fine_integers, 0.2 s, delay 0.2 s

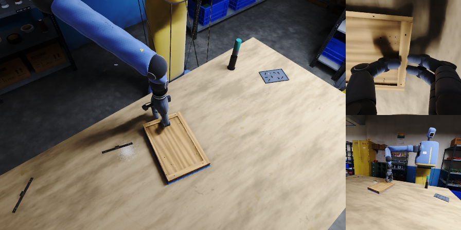R 561 -571 30, 0 1 -100, -98 22 0, 13, tips 0 -18 158, 15 18 160, -15 17 160. Base. Camera 1110 -936 954, -47 37 -80, 62 79 1
56107,-57072,2981,-19590,24495,50,1252,0,-1774,15802,1517,1754,16019,-1517,1703,15952,0,0,0

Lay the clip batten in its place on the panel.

56110,-57234,2955,-19570,24508,6,0,0,-1553,15732,1517,1513,15903,-1517,1477,15942,17,-15,2
